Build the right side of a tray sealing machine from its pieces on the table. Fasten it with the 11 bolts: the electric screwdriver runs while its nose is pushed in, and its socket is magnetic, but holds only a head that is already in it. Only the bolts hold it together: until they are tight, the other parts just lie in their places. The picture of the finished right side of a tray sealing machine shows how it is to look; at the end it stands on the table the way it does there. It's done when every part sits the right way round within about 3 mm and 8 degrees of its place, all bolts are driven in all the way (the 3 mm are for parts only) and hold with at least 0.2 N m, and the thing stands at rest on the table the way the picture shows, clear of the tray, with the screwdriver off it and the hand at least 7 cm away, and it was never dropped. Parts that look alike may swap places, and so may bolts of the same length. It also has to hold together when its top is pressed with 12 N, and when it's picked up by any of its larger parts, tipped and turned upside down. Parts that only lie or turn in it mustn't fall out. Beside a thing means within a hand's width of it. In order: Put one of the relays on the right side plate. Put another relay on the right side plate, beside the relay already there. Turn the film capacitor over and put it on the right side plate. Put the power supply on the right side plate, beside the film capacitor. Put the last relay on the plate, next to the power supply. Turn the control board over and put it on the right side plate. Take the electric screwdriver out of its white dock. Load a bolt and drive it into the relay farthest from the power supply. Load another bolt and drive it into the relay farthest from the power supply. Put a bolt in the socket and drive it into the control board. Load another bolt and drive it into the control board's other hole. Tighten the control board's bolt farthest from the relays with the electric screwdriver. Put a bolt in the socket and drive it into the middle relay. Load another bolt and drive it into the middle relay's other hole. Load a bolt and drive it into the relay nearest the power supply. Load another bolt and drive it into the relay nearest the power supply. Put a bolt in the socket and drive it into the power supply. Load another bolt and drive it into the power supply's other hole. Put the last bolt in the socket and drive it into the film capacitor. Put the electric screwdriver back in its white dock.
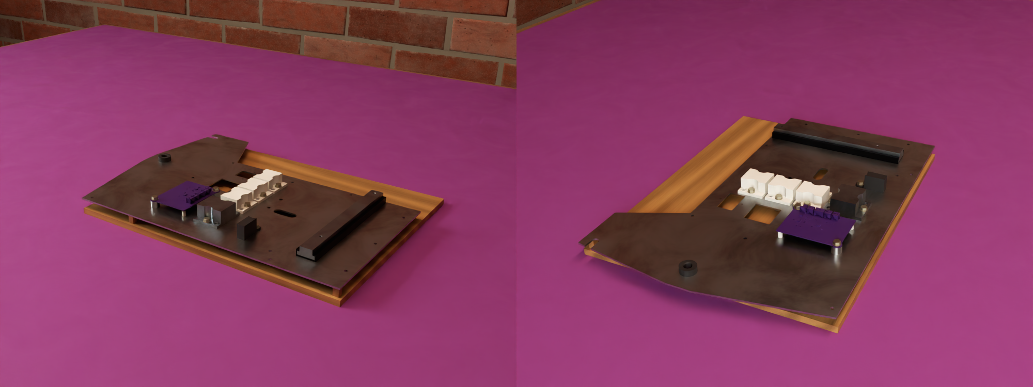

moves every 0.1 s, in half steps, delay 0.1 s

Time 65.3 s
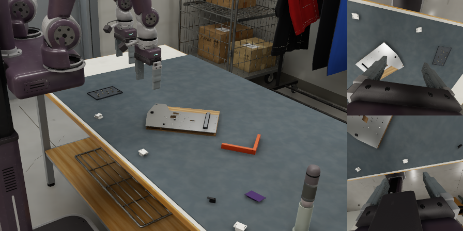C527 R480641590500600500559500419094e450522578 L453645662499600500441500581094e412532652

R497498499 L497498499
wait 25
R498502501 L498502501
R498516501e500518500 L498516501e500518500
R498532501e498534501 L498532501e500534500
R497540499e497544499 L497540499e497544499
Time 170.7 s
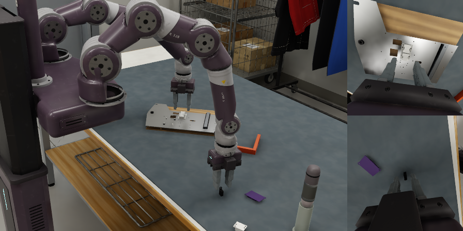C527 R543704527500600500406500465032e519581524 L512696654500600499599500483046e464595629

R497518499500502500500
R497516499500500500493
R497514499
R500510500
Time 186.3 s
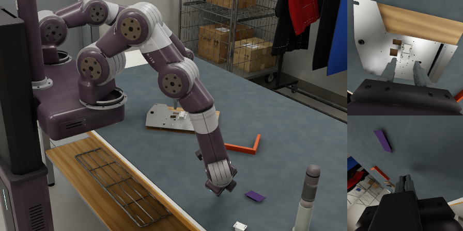C527 R543701526517571568444564447008e503598497 L512696654500600499599500483046e464595629

R498498501486460456500e500496500
R496498502486460456500e503494501
R496496502487460458500e504492500
R498496501487460458500
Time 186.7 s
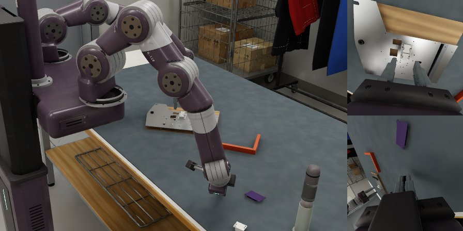C527 R542701527520571567486570430008e503597497 L512696654500600499599500483046e465595629

R498498501484460457500e500496500
R496498502484460457500
R496498500485460458500e500498500
R497498499485460458500e505496497
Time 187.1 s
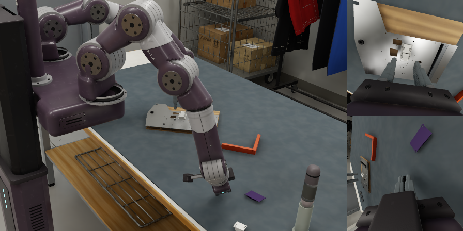C527 R542701527523571566530559425008e503596497 L512696654500600498599500483046e465595629

R498498501484460457500
R498498501484462457500e499498503
R496496502483462457500
R496498502484462461500e499498503
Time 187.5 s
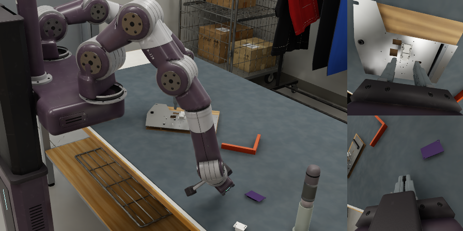C527 R542701527526571565567535435008e503596497 L512696654500600498599500483046e465595629

R498498501483464464500e503498501
R497504499486472469500
R497516499490478478500
R496524500494486487500
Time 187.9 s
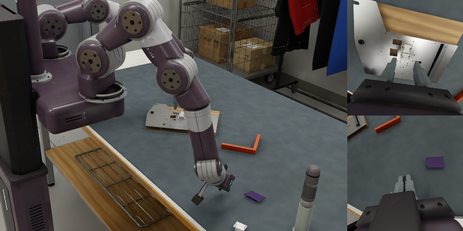C527 R542702527528571564588507453008e502596497 L512696654500600498599500483046e465595629

R498524501497494493500
R498516501
hold
R498498501500502500500
